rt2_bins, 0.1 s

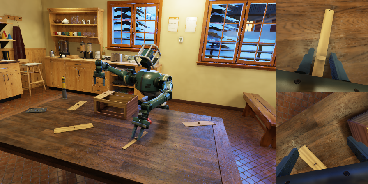R 371 -359 954, 0 1 -100, 0 100 1, 110. L 746 345 781, 55 -1 -84, -1 -100 0, 36. Base. Camera 1606 895 1369, -81 -52 -27, -55 83 5

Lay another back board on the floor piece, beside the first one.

0 128 128 128 128 128 128 0 128 128 128 128 128 128 255 128 128 128
